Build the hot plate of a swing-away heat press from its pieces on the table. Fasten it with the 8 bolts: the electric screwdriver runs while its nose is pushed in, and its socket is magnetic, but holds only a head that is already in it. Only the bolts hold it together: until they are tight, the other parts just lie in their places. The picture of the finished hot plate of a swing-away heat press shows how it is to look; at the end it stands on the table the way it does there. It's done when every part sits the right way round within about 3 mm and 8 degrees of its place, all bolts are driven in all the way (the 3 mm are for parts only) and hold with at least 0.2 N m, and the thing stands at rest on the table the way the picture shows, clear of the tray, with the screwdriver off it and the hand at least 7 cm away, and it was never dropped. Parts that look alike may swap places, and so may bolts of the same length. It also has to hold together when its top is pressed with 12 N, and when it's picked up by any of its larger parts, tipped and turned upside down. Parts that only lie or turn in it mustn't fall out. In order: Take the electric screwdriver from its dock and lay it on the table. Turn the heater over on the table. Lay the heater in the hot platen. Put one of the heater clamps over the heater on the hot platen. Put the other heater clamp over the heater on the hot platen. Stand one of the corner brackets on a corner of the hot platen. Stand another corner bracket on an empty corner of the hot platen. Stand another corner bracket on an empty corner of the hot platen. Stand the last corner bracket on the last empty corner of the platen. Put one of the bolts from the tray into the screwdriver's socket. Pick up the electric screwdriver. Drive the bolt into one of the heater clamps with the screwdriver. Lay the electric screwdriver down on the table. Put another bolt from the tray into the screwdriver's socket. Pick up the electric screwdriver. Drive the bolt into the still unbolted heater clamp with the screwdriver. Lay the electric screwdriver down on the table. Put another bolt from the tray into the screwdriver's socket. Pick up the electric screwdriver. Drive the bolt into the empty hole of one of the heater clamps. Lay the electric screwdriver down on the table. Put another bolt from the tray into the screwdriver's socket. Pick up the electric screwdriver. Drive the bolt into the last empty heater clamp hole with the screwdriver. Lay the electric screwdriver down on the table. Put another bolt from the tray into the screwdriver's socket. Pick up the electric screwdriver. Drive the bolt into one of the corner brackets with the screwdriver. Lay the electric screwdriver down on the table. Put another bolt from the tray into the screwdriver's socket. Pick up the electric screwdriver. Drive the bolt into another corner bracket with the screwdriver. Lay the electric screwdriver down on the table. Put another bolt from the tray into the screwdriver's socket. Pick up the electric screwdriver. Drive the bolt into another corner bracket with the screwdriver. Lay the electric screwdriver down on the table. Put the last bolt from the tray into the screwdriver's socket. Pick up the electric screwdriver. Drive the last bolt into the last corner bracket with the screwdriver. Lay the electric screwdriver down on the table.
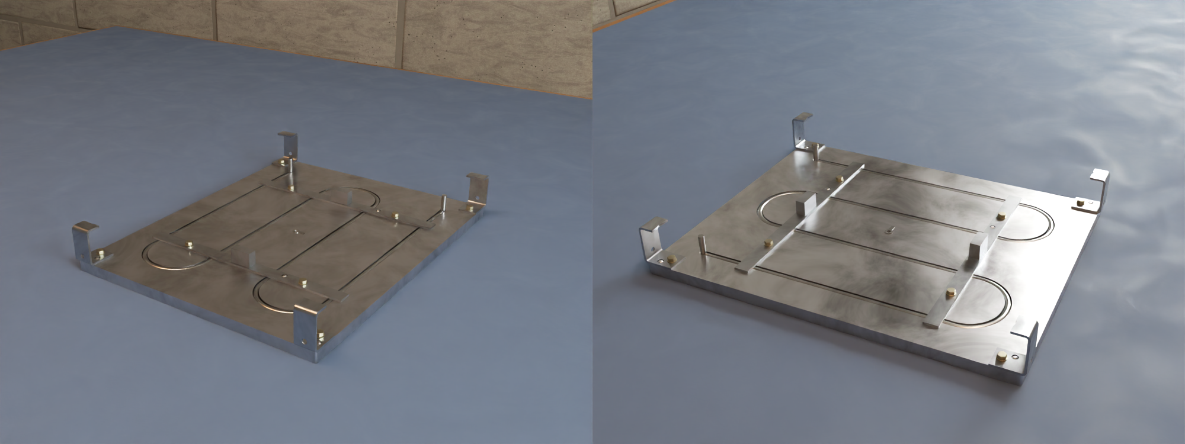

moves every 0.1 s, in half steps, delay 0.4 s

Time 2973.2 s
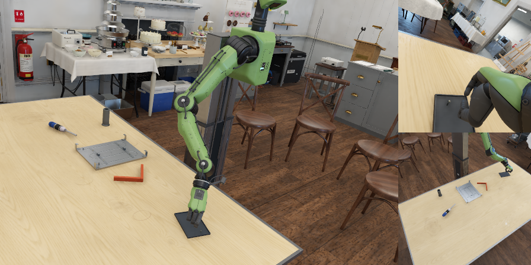C524 R531717521494599491485490402004t517534606i518560608m506544574r490540566e508630604

R506508503
R502502500
R500500500
hold
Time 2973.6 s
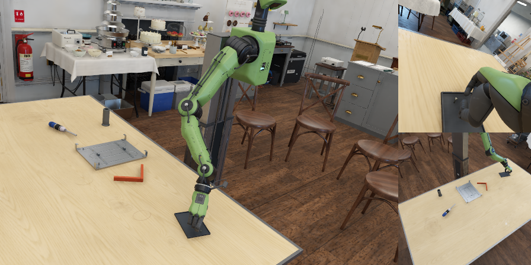C524 R532721522496600493481492402004t517534606i518560608m506544574r490540566e512633604

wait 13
R502500500
R505502497500502500500
R509506495500504498500
R513508496502504498500
R511510496
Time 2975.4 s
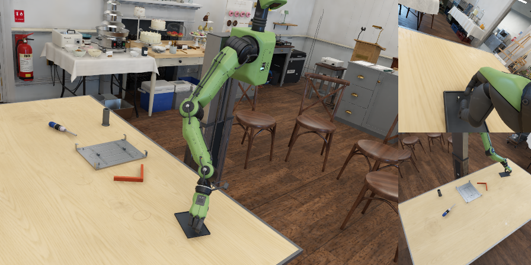C524 R533722522496600494480493402004t517534606i518560608m506544574r490540566e513634604

R507510497
R502508498500498500500
hold
hold
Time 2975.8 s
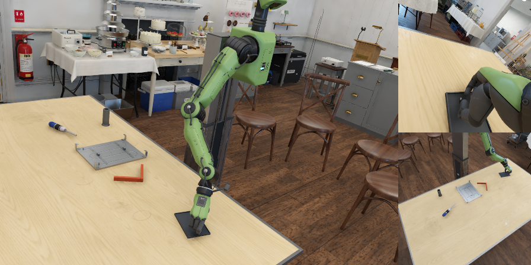C524 R535723522497600494478494403004t517534606i518560608m506544574r490540566e516635603

hold
hold
hold
Ri499500501
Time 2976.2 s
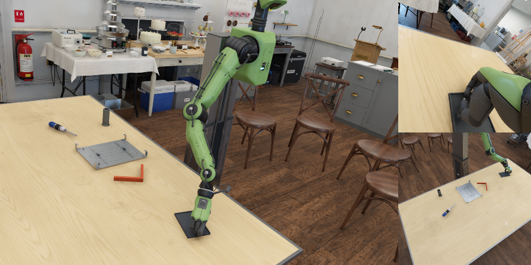C524 R536725521497600495478494403003t517534606i518560608m506544574r490540566e518636603

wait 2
R498500502
hold
R500500500
hold
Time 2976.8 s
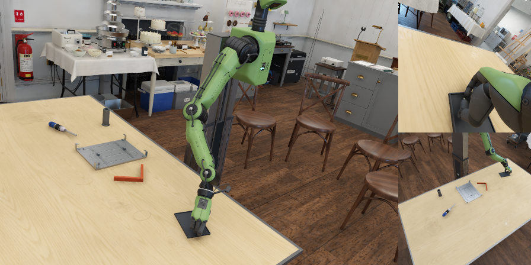C524 R536725521497600495478494403003t517534606i518560608m506544574r490540566e518636603

hold
Rt500504500i500495500
Ri501494500
Rt500504500
Ri501494499
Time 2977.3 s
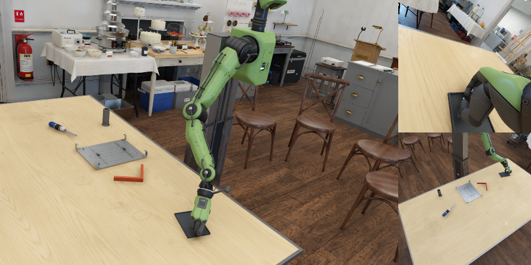C524 R535725521497600495478494403003t517534606i518560608m506544574r490540566e518636603

hold
Rt500501500i500499499
Rt500499500i500499499
Rt500501499i500497498m500500498r500500498
